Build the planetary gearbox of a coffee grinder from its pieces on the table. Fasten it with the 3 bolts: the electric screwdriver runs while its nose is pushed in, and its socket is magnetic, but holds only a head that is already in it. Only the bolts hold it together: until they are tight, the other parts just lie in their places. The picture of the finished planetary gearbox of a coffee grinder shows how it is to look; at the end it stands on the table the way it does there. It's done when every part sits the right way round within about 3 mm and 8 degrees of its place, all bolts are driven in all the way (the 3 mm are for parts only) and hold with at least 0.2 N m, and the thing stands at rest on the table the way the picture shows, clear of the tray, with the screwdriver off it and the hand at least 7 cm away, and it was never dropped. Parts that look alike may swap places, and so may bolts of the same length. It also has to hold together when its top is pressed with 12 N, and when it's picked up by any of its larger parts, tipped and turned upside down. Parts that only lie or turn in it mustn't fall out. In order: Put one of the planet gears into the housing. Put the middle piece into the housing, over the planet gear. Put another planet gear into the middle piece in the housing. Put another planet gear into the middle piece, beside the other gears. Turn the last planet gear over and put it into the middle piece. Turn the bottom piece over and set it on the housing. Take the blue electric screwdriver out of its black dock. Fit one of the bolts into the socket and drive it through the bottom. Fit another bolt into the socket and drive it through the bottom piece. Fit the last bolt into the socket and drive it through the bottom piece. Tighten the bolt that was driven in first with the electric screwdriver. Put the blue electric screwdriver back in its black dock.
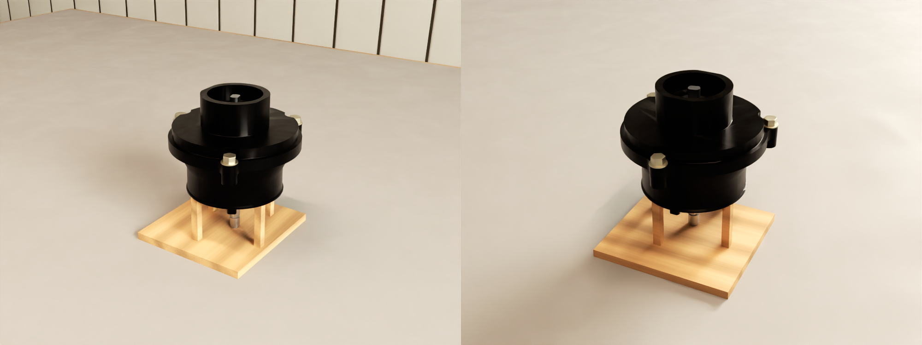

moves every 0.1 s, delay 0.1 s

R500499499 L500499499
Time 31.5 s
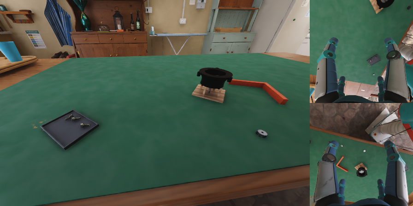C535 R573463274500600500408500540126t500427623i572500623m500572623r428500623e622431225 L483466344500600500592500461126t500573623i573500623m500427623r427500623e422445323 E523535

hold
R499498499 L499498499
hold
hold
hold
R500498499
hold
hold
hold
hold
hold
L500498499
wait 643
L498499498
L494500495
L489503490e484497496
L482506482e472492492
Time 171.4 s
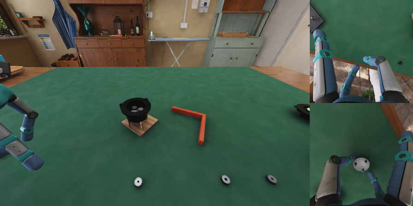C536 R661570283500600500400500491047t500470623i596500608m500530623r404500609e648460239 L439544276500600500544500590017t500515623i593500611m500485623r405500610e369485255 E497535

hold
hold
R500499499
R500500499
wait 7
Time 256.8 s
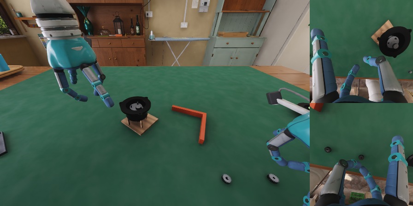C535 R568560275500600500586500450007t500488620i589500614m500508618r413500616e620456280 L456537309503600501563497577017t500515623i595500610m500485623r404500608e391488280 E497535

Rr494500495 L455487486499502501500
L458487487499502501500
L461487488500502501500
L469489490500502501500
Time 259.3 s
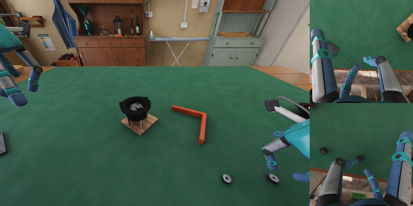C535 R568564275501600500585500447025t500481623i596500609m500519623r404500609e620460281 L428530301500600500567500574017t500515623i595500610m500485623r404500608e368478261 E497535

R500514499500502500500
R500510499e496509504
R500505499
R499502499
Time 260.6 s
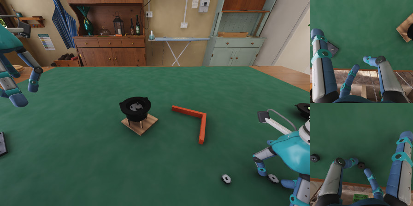C535 R568571275501600500583499445025t500481623i596500609m500519623r404500609e618467284 L428530301500600500567500574017t500515623i595500610m500485623r404500608e368478261 E497535

hold
hold
hold
hold
hold
hold
R500497499
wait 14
Rt500504500m500495500
hold
Rm500495500
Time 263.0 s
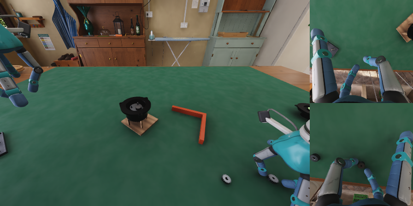C535 R568571275501600500583499445025t500481623i596500609m500519623r404500609e619467283 L428530301500600500567500574017t500515623i595500610m500485623r404500608e368478261 E497535

Rt500504501m500495500
Rt500504501m500495500
Rt500504500m500497500
Rt500504497m500493496
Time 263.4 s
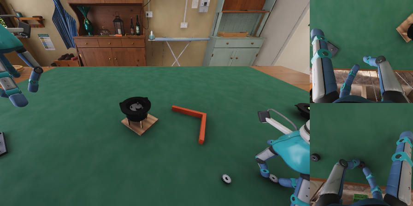C535 R568571275501600500583499445015t500486624i596500609m500514624r404500609e619467283 L428530301500600500567500574017t500515623i595500610m500485623r404500608e368479261 E497535

Rt500509494i497500502m500485491r503500502
Rt500511493i494500505m500482489r506500505
Rt500505497m500491495
Ri495500504m500492496r505500504
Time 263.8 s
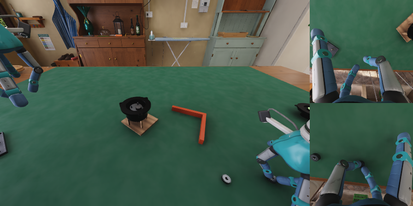C535 R568571275501600500583499445005t500490621i592500612m500509621r407500612e619467283 L428530301500600500567500574017t500515623i595500610m500485623r404500608e368479261 E497535

Rt500504497i495500504m500491495r505500504
R500496500t500505497i495500503m500490494r505500504
R499492500t500506497i496500503m500489494r504500503
R499490499t500508496m500488493r502500501
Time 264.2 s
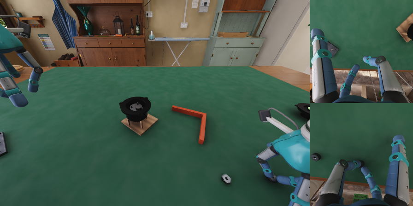C535 R568570275501600500583499445006t500489621i587500616m500508621r413500616e619466283 L428530301500600500567500574017t500515623i595500610m500485623r404500608e368479261 E497535

R500490499t500509495i496500502m500487492
R500493499i498500501m500487491r501500501
R500496499i498500501r504500502
Ri496500502r505500503
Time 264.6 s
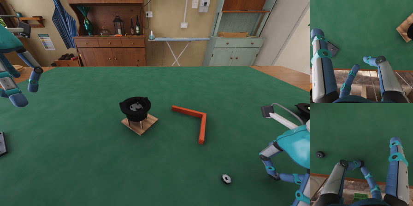C535 R567567275501600500583499445005t500489621i583500618m500508620r414500617e619464283 L428530301500600500567500574017t500515623i595500610m500485623r404500608e368479261 E497535

Rm500487492r503500502
Rt500510494i496500502r503500502
Ri496500502r502500501
Rr501500500
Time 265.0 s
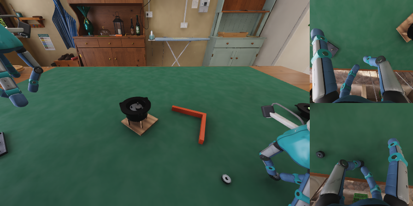C535 R567567275501600500583499445005t500489622i580500620m500508620r418500619e619464283 L428530301500600500567500574017t500515623i595500610m500485623r404500608e368478261 E497535

Ri497500501
Rr501500500
Ri498500501r503500501
Rr504500502
Rr504500502
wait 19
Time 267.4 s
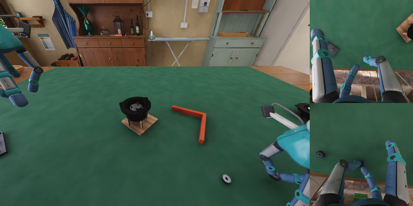C535 R568567275501600500583499445005t500489622i575500622m500508620r425500622e619464283 L428530301500600500567500574017t500515623i595500610m500485623r404500608e368478261 E497535

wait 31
R499496500
R498492502
R492489505
R485487508500499500500
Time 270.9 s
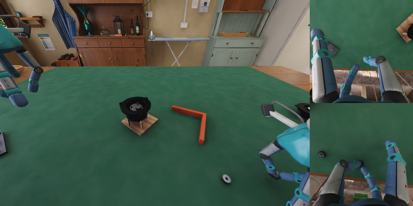C535 R567566275501600500583499445005t500489622i575500622m500508620r425500622e619463283 L428530301500600500567500574017t500515623i595500610m500485623r404500608e368478261 E497535

R477487513e479490514
R471489516500499501500
R468489517
R468488518500499501500
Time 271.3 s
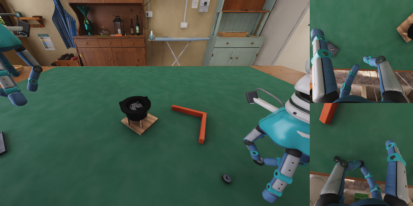C535 R558561281500600500584500446005t500489622i575500622m500508620r425500622e611459288 L428529301500600500567500574017t500515623i595500610m500485623r404500608e368478261 E497535

R468488519501498501500e473492513
R469489520
R468490521500499501500
R468491521500499502500
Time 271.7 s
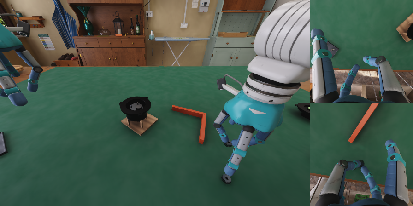C535 R543557290499600501585501447005t500489622i575500622m500508620r425500622e599456294 L428530301500600500567500574017t500515623i595500610m500485623r404500608e368478261 E497535

R467490521e474496508
R466489519501499501500
R466488519
R467487520500499501500
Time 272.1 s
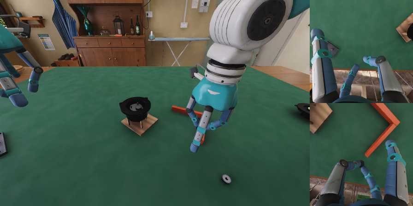C535 R529553299497600501586503449005t500489622i575500622m500508620r425500622e588456297 L428530301500600500567500574017t500515623i595500610m500485623r404500608e368478261 E497535

R467487520500498501500
R466489519501499501500
R467489518501499501500
R468490517
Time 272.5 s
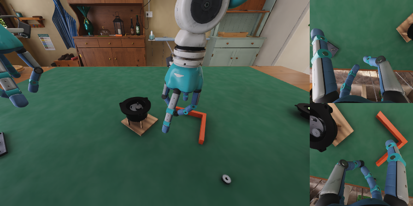C535 R514549308496600501587504450005t500489622i575500622m500508620r425500622e577457299 L428530301500600500567500574017t500515623i595500610m500485623r404500608e368479261 E497535

R468490517501499501500
R467490518501499501500
R467492519501499501500
R468494519500499501500
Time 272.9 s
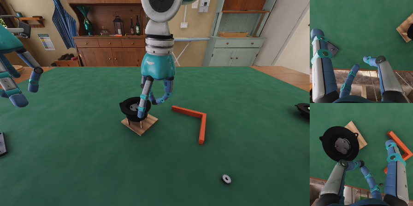C535 R499545316495600501587505451005t500489622i575500622m500508620r425500622e565459300 L428530301500600500567500574017t500515623i595500610m500485623r404500608e368479261 E497535

R474498516500499501500
R482502511501499501500
R491503506
R497503502
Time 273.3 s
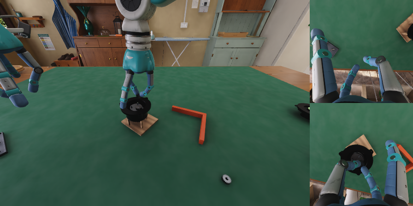C535 R488545324494600501588506453005t500489622i575500622m500508620r425500622e554465299 L428530301500600500567500574017t500515623i595500610m500485623r404500608e368479261 E497535

R500502500
hold
hold
hold
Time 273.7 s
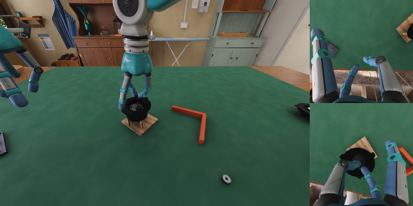C535 R487546324494600502588506453005t500489622i575500622m500508620r425500622e553466299 L428530301500600500567500574017t500515623i595500610m500485623r404500608e368479261 E497535

hold
hold
hold
hold
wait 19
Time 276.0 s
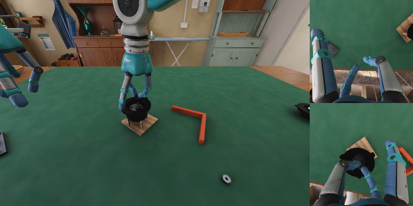C535 R487546324494600502588507453005t500489622i575500622m500508620r425500622e553466299 L428530301500600500567500574017t500515623i595500610m500485623r404500608e368479261 E497535

hold
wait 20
R500499498500499500500
R499501498
R499502498499498500500
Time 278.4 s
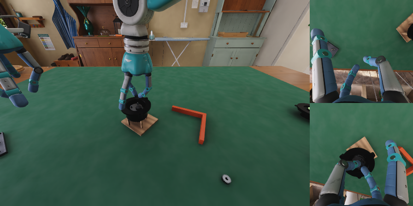C535 R487546324494600502588506454005t500489622i575500622m500508620r425500622e553466299 L428530301500600500567500574017t500515623i595500610m500485623r404500608e368479261 E497535

R499503498499497500500
R499504498
R499504498
R500503499
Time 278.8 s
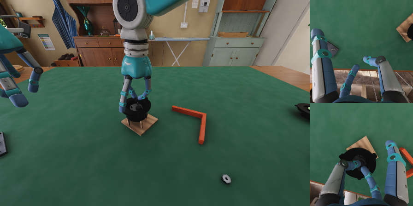C535 R486549324493600500590506456005t500489622i575500622m500508620r425500622e552468299 L428530301500600500567500574017t500515623i595500610m500485623r404500608e368479261 E497535

R500502499
R500502499
R500501499
R500501499
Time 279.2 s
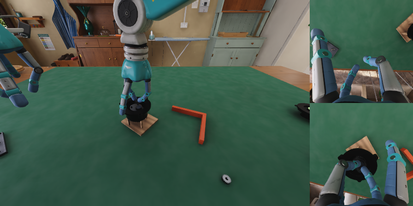C535 R486551324494600500590506456005t500489622i575500622m500508620r425500622e552469299 L428530301500600500567500574017t500515623i595500610m500485623r404500608e368479261 E497535

R500501499
R500502500
R500502500
R500501499
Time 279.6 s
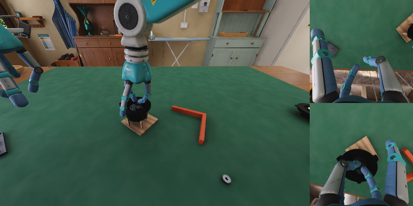C535 R486552324494600500590506456005t500489621i575500622m500508620r425500622e552470299 L428530301500600500567500574017t500515623i595500610m500485623r404500608e368479261 E497535

R500500499
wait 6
Rt500508495m500488493
Rt500507496m500490494
Rt500506497i503500498m500492495r497500499
Rt500501499i511500494m500499499r489500494
Rt500496501i516500490m500506502r485500491
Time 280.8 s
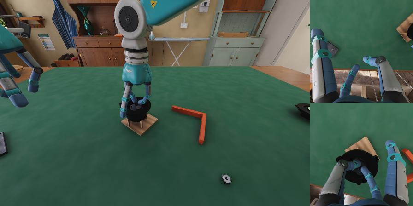C535 R486553324493600500590506456005t500489621i575500622m500508620r424500622e552470299 L428530301500600500567500574017t500515623i595500610m500485623r404500608e368479261 E497535

Rt500495502i515500491m500508503r486500491
Rt500494502i511500492m500510503r489500492
Rt500495502i508500494m500506502r492500493
R500498499t500495502m500502500
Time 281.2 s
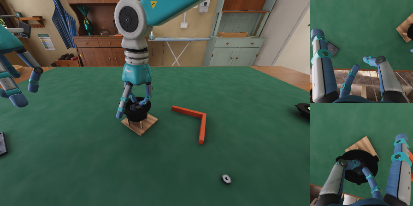C535 R486553324493600500590506456014t500487622i593500612m500514623r409500613e552470299 L428530301500600500567500574017t500515623i595500610m500485623r404500608e368479261 E497535

R500495499500499500500t500496502m500499500
R500492499t500502499i501500499m500496498r499500499
R500490499t500508496i499500501m500490495r501500501
R500492499t500510496i496500503m500489495r503500502
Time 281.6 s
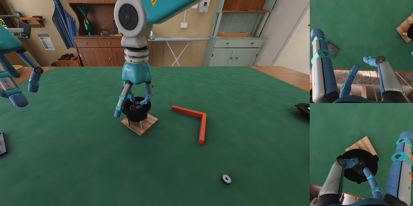C535 R486552324493600500590506457020t500482624i596500609m500515623r404500608e552470299 L428530301500600500567500574017t500515623i595500610m500485623r404500608e368479261 E497535

Rt500507497i496500504m500491496r504500503
Rt500505498i496500503m500494497r504500503
Rt500494503i504500496m500509505r499500500
Ri505500496
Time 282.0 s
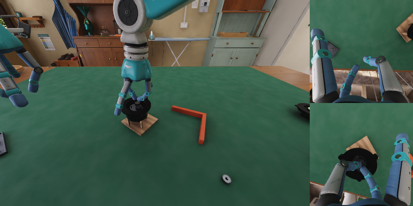C535 R486550324493600500590506457001t500491620i592500612m500506618r407500611e552469299 L428530301500600500567500574017t500515623i595500610m500485623r404500608e368479261 E497535

Rr497500498
Rr498500498
hold
hold
